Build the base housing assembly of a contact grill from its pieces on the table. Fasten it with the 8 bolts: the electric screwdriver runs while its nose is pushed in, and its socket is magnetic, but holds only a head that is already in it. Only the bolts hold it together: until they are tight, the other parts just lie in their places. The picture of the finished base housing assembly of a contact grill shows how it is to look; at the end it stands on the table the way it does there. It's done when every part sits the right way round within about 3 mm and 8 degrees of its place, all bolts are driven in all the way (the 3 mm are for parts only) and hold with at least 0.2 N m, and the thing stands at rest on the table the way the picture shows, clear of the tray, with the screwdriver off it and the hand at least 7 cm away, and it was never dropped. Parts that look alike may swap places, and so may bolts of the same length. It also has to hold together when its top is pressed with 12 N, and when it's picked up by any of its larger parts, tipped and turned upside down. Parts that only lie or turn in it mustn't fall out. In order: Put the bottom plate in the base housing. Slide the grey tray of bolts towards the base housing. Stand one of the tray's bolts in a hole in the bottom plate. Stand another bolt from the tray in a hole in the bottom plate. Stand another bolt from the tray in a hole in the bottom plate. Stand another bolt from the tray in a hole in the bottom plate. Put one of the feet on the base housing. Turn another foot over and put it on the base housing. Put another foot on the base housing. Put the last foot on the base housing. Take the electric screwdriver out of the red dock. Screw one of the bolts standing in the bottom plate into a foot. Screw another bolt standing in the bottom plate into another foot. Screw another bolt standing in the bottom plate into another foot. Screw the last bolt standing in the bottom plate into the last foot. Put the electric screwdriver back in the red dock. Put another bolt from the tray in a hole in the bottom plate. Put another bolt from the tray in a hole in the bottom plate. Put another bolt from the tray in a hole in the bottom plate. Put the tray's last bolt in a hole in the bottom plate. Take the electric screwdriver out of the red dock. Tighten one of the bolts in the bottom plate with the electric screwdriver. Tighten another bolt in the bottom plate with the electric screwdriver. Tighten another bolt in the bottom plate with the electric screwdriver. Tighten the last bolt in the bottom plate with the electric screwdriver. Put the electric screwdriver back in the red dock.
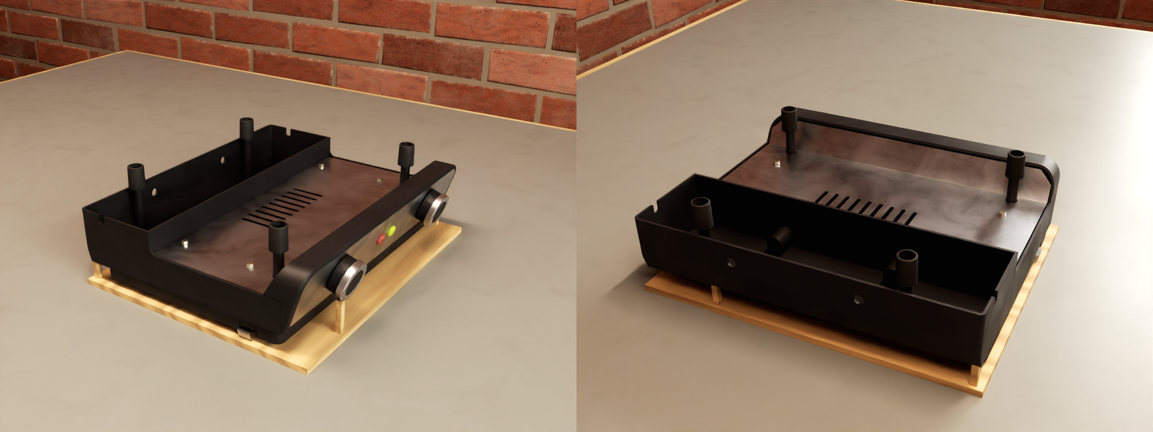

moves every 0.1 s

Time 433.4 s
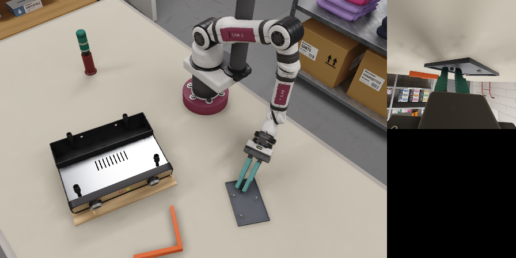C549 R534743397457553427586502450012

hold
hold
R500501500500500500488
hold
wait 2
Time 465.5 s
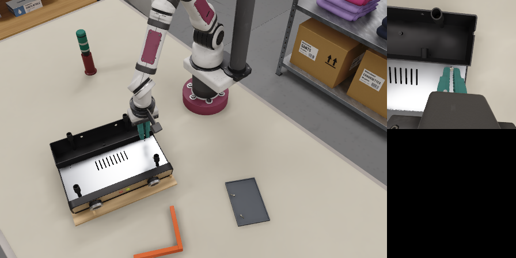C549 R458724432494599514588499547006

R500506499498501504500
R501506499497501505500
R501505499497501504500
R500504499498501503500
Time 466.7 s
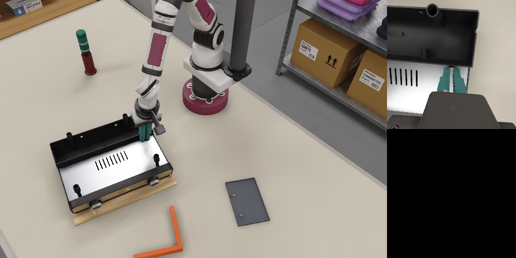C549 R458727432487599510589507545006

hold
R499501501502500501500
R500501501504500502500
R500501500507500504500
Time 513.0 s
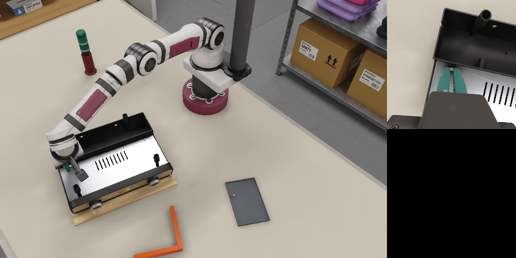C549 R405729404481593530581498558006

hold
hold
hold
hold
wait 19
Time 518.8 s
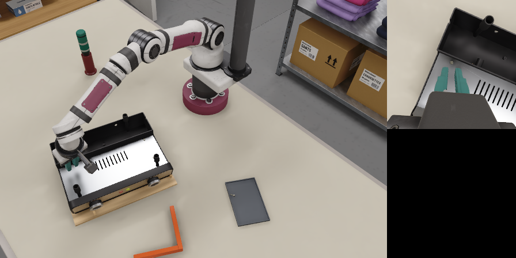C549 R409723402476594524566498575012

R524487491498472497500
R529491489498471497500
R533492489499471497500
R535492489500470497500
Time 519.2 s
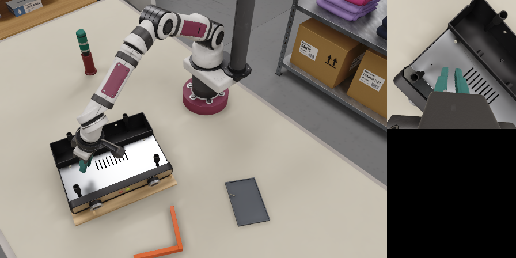C549 R419719398472595512535498594012

R535492489500470496500
R535493489500470496500
R535493489500470496500
R535494490500470496500
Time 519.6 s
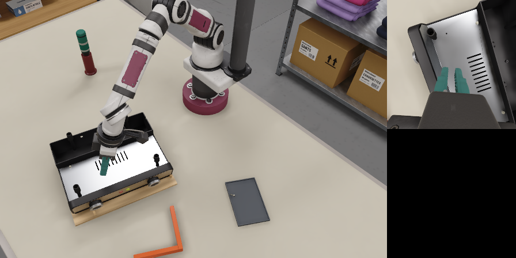C549 R436716393473596499487498599012

R536494492501470496500
R537495493501470496500
R537496493501470496500
R537498492502470497500
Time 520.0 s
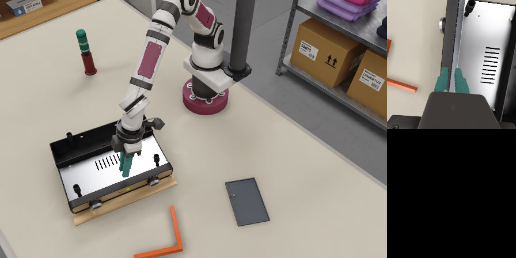C549 R452714390480597490447498585012

R537499493502470497500
R538500493503470497500
R538500494503470497500
R538501496503470497500
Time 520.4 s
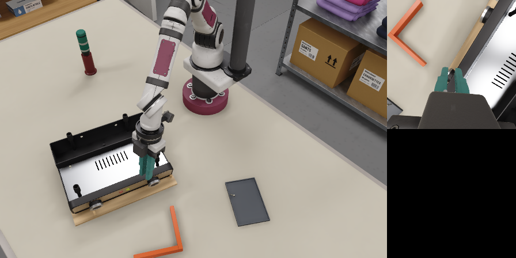C549 R468714388487598486417497555012

R539502497503470497500
R539503497503470497500
R539504497503470498500
R538504497503470498500
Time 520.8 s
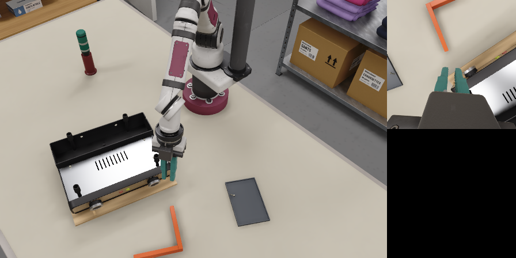C549 R484715387495599487401497515012

R538506498503469499500
R537508499503469499500
R536510500503470499500
R535511501503470500500
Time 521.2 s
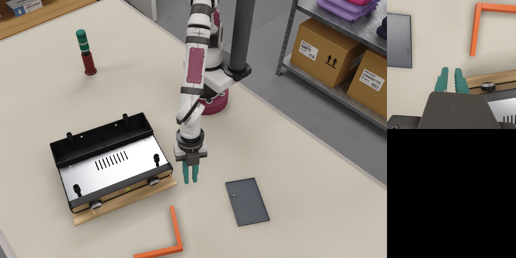C549 R499719387500600490404498472012

R534513502503470500500
R534514502503470501500
R533515502503470501500
R533516502503470501500
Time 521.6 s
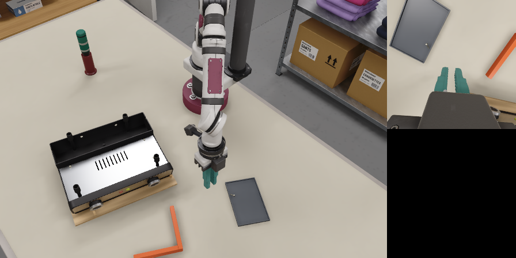C549 R513724389501600495424498435012

R533517503502470501500
R533517503502470501500
R531516503502470502500
R528516502501473502500
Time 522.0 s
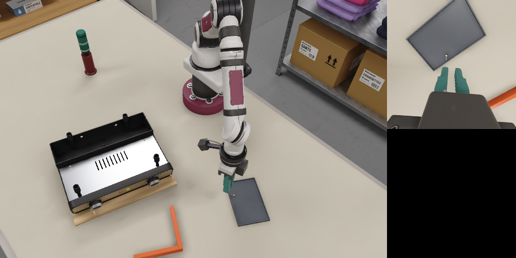C549 R526731391499600499459499409012

R522515501500479501500
R515515500500486500500
R507516500500493500500
R503514500
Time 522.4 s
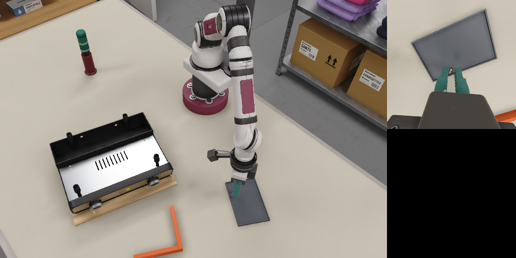C549 R531738391498600499475499403012

R501508500
hold
hold
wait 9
R500501500
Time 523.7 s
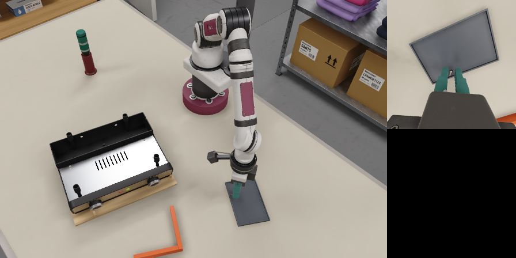C549 R531739391499600499475498403012

R500505500
R500508501500499500500
R500509501500498500500
R500508501
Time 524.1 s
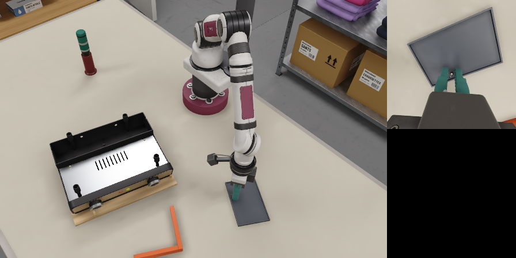C549 R531742391499600499477499403012

R500505500
hold
hold
R500500500500500500497
hold
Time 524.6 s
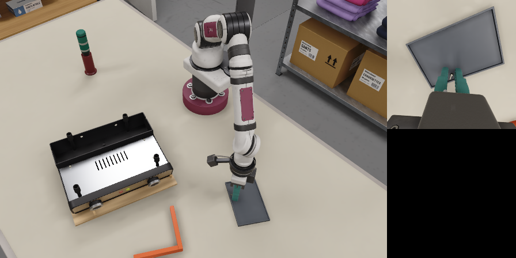C549 R531743391499600499477499403012

hold
R500500500500500500497
hold
hold
hold
hold
R500500500500500500505
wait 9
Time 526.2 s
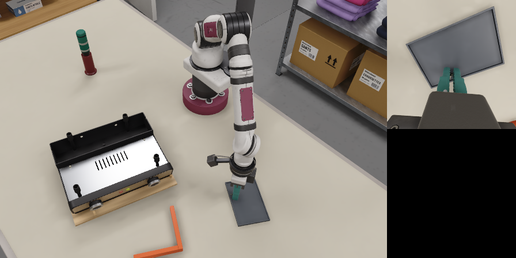C549 R531743391499600499477499403006

R501500500500497500500
R501499501500492500500
R502498504500486500500
R503498506500480500500
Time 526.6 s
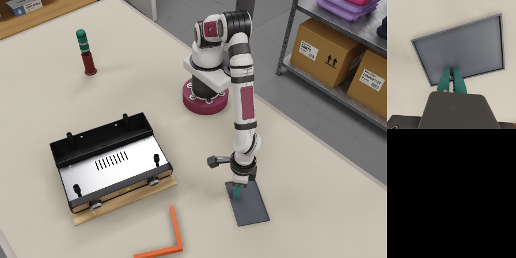C549 R531743392499600499487499401006

R504499506500479500500
R504501506501484500500
R503501504501490500500
R501501502
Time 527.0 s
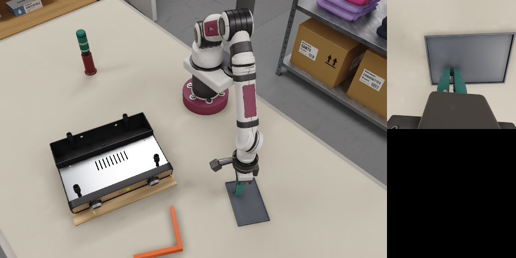C549 R532743394499600499511499401006

hold
hold
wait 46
R500500500500500500514
R500500500500500500506
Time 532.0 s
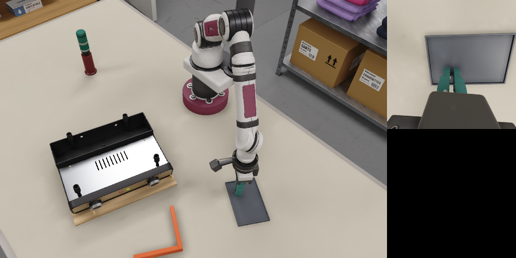C549 R532743394499600499511499401009

hold
hold
R500499500500500503500
R498498500499501508500
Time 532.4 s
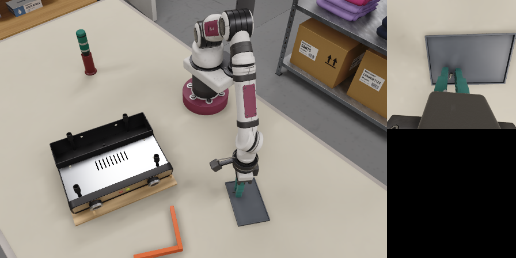C549 R532743394498600499511499401012

R496496500499502515500
R495494500499503521500
R495493500499504525500
R496492499498505527500
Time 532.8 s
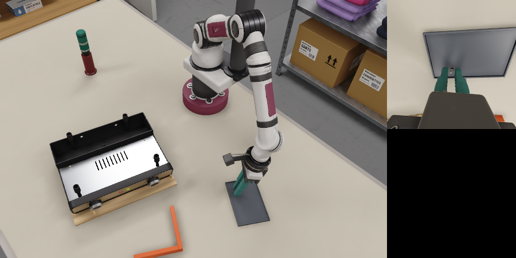C549 R531741395471596499507501400012

R496491499499505528500
R497491500499504528500
R499492500500504527500
R499492500501504527500
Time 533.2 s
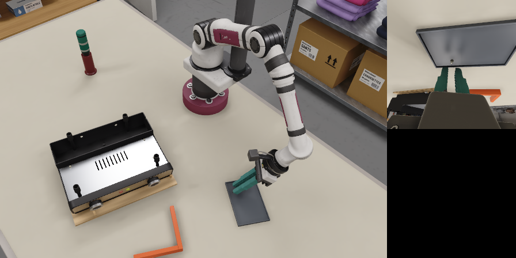C549 R531738394438578500501500400012

R500494500502504526500
R501498501502504523500
R502505501501503516500
R501512501
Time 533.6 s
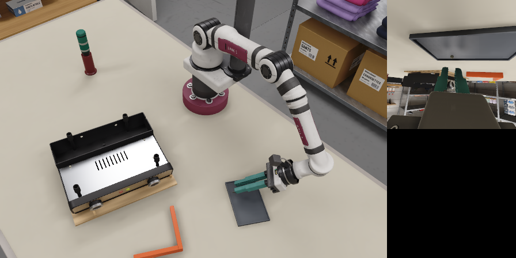C549 R532737394417555505495501400012

R500512501
hold
R500502500
hold
hold
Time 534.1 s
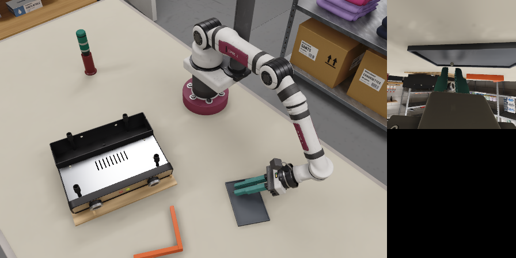C549 R532740394416554505495501400012

hold
hold
R500500500500500501500
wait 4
R500501500
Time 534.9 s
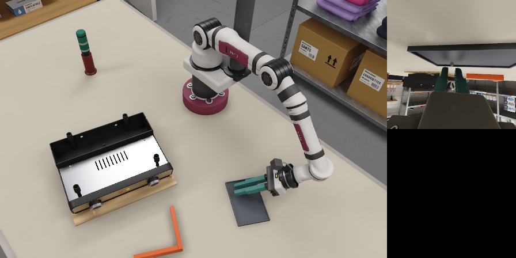C549 R532740394416553505495501400012

R500503500
R500505500
R500505500
R499505500
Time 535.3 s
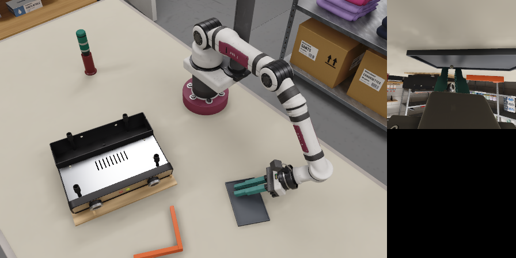C549 R532742394416553505494501400012

hold
R500502500
R501500500500499500488
R500500500
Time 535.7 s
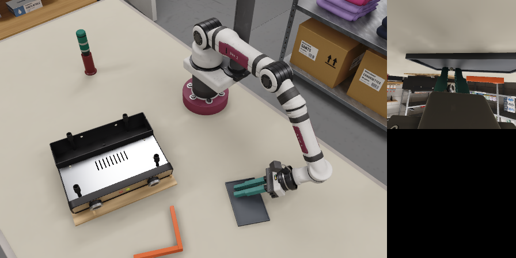C549 R532743394416553505495501400012

hold
hold
hold
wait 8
R499493500500502498500
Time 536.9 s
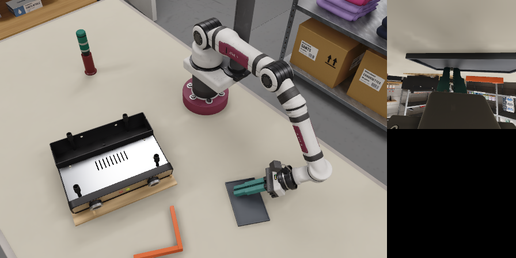C549 R531743394416554505495501400006

R498484500500503496500
R489475499499505492500
R478470498499508489500
R468469496498510488500
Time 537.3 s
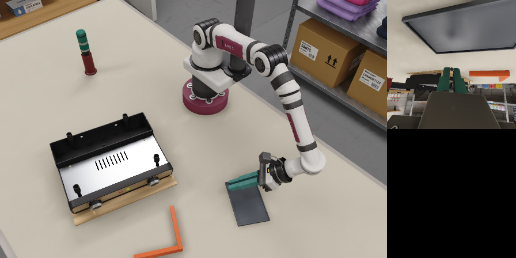C549 R525732393424564511487501401006

R461469494498510488500
R457470493497510488500
R456470493497510487500
R455473492496510487500
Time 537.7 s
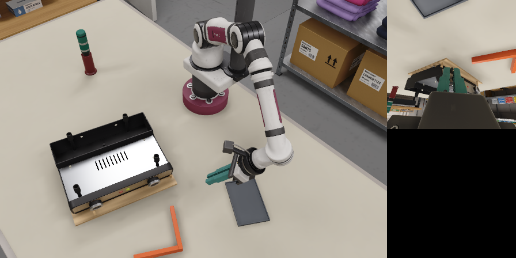C549 R508720390440578517474501404006

R453476492496510488500
R450480493495510488500
R448484495495509488500
R447489497494509488500
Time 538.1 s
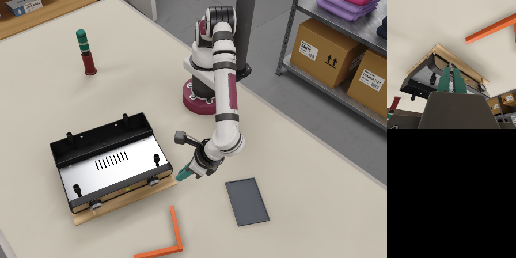C549 R488712388458589519461501408006

R446494498494509489500
R446498499493510490500
R447500498493510490500
R447503499492509490500
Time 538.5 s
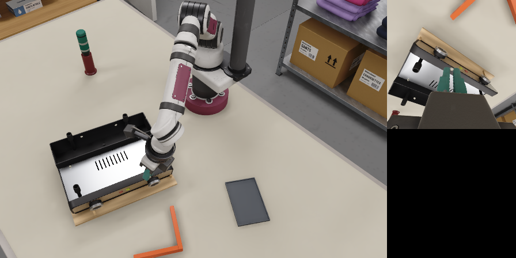C549 R466711387475596515448500415006

R446505500492509490500
R446507501492509490500
R445509501491509490500
R446510502491509491500
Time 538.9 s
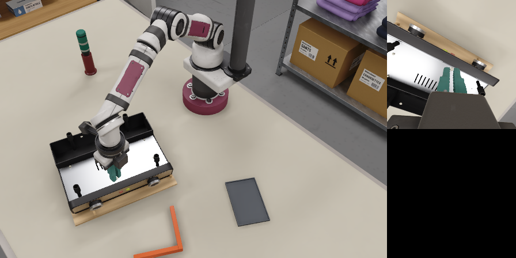C549 R443714387492599506437500422006

R447511503490509491500
R448511503490510491500
R449511503490509492500
R456512503492508494500
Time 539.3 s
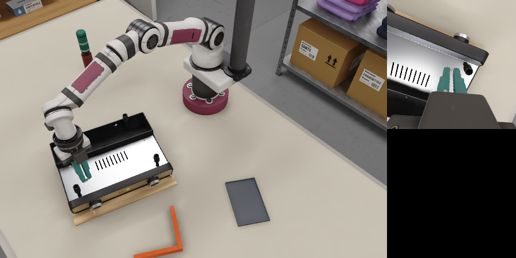C549 R422718389505600493428499431006

R467513502493506495500
R480516501496504497500
R491517500
R497513500
